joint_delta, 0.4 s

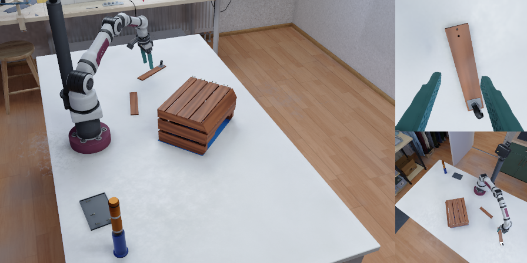R joints -51 62 54 -20 64 20, 375 452 73, 13 12 -98, -27 96 8, 54. Camera -82 -1475 1144, 28 74 -61, 94 -35 2

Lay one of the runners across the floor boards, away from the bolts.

R491588354460631306500
